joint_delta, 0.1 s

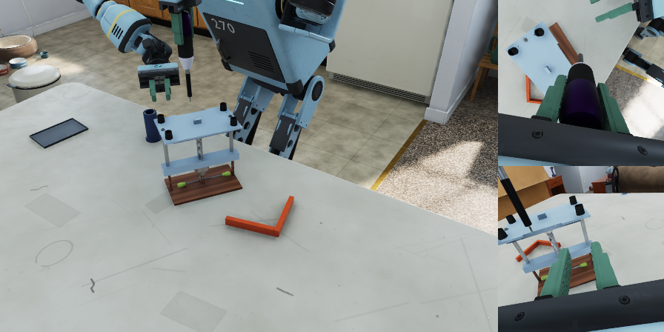R joints 125 22 -128 124 -29 -54 -55, 475 61 190, 61 78 -15, 79 -62 0, 26. L joints 143 37 -87 101 114 -103 -5, 460 160 373, 0 -2 -100, -95 -30 0, 37. Torso joints 399. Base. Camera 1160 980 762, -61 -54 -58, -66 75 -1

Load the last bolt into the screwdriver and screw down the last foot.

R495598514530493535469505 L511572517544516469450464 T501 B500500500
